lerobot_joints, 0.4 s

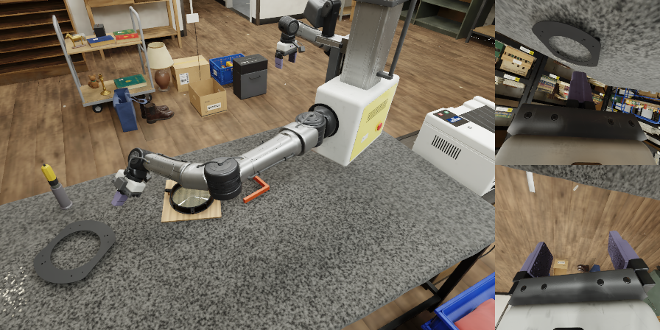R joints 93 39 -65 108 101 -115 72, 467 -178 331, 0 0 -100, 0 100 0, 94. L joints 88 89 -99 79 48 -71 -79, 405 812 145, 9 69 -72, -98 -8 -19, 0. Torso joints 233. Base. Camera -428 1046 942, 52 -56 -65, -73 -69 0
{"right_j1.pos": 93.2, "right_j2.pos": 38.7, "right_j3.pos": -64.8, "right_j4.pos": 107.7, "right_j5.pos": 101.5, "right_j6.pos": -114.9, "right_j7.pos": 72.1, "right_grip.pos": 100, "left_j1.pos": 88.3, "left_j2.pos": 88.6, "left_j3.pos": -98.5, "left_j4.pos": 79.0, "left_j5.pos": 47.6, "left_j6.pos": -70.9, "left_j7.pos": -79.2, "left_grip.pos": 0, "t1.pos": 233.1, "forward.pos": 0.0, "left.pos": 0.0, "turn_left.pos": 0.0}

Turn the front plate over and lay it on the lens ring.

{"right_j1.pos": 93.2, "right_j2.pos": 38.7, "right_j3.pos": -64.9, "right_j4.pos": 107.7, "right_j5.pos": 101.5, "right_j6.pos": -114.9, "right_j7.pos": 72.1, "right_grip.pos": 100, "left_j1.pos": 81.4, "left_j2.pos": 87.1, "left_j3.pos": -101.8, "left_j4.pos": 65.5, "left_j5.pos": 45.9, "left_j6.pos": -48.4, "left_j7.pos": -92.5, "left_grip.pos": 0, "t1.pos": 233.1, "forward.pos": 0.1, "left.pos": -0.1, "turn_left.pos": 0.0}
